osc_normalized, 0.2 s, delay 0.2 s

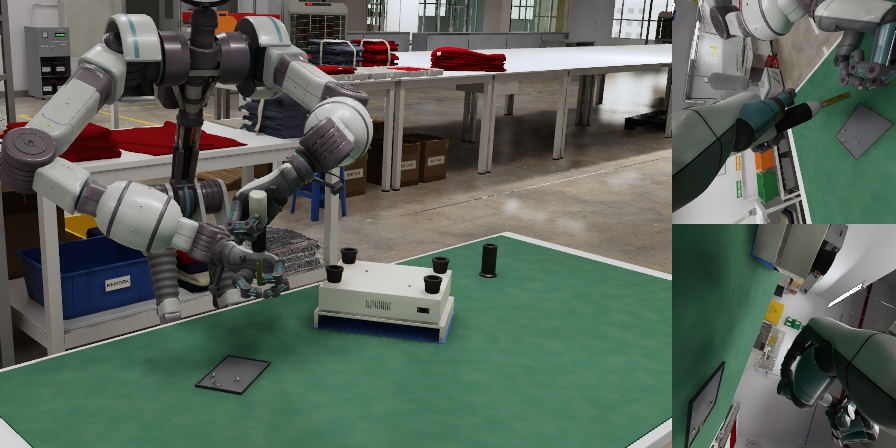R 814 -137 124, 91 -37 -17, 39 91 12, 0, tips 24 49 133, 28 65 135, 9 55 85. L 907 -212 262, 49 -49 -72, 76 64 8, 0, tips 84 -118 98, 31 -51 100, 7 -52 90. Base. Camera 2296 -789 715, -84 47 -26, 48 88 3

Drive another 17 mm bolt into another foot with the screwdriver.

[0.002, -0.003, 0.000, 0.000, 0.000, 0.000, 0.99, 0.000, 0.000, 0.000, 0.000, 0.000, 0.000, 0.000, 0.000, 0.000, -0.003, 0.003, -0.003, 0.000, 0.000, 0.000, 1.00, 0.000, 0.000, 0.000, 0.000, 0.000, 0.000, 0.000, 0.000, 0.000, 0.000, 0.000, 0.000]
